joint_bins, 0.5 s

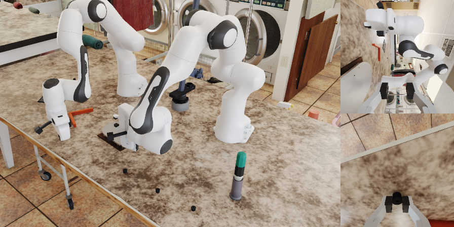R joints -2 38 14 117 -19 27 43, 629 -227 22, 0 0 -100, -29 -96 0, 16. L joints 1 28 11 131 98 81 -69, 523 61 172, 0 -100 0, 0 0 100, 30. Camera 1308 1005 924, -67 -55 -51, -64 77 2

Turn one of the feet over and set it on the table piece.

136 89 132 155 147 139 166 0 128 128 128 128 128 128 128 96
